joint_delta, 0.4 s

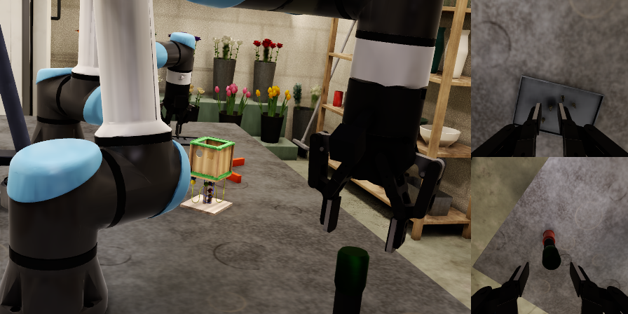R joints -60 -12 118 105 90 -99, 371 -684 232, -1 1 -100, -64 77 1, 63. L joints -39 1 142 146 95 -124, 407 556 44, -2 11 -99, 100 8 -1, 25. Camera 67 -1169 439, 30 92 -26, 95 -28 10

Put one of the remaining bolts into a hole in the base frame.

R498497504505498498496
